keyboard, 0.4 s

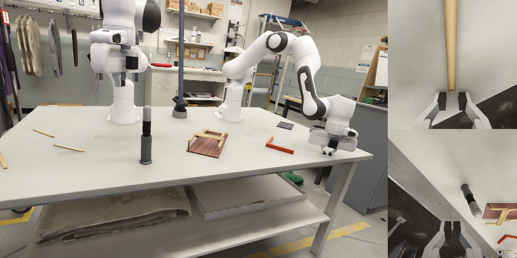R -218 105 661, 0 100 0, 29 -1 96, 3. L 702 392 938, 0 100 1, 93 0 -37, 18. Camera 406, 3 33 94, 100 -10 0

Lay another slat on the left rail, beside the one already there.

R> z4 L> d1 w3
